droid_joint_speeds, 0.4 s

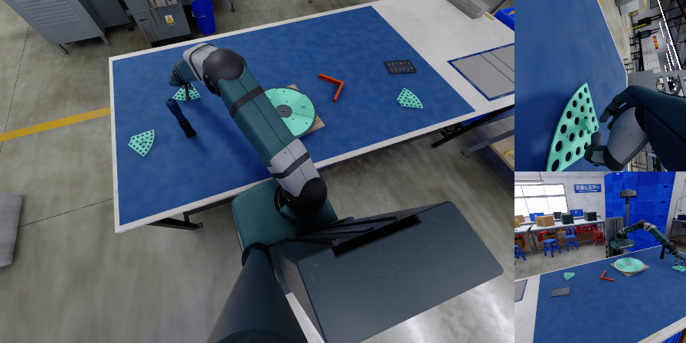R joints -21 56 70 7 -45, 771 263 30, 43 -29 -85, 56 83 0, 11, tips 17 29 106, 17 65 108, 7 43 74. Torso joints 510. Base. Camera -7 155 676, 34 -12 -93, -33 -95 0

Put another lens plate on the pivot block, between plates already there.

[0.00, 0.08, -0.02, -0.06, 0.00, 0.89, 0.000, 0.000, 0.000, 0.000, 0.000, 0.000, 0.000, 0.000, 0.000, 0.000, 0.000, 0.000, 0.000]
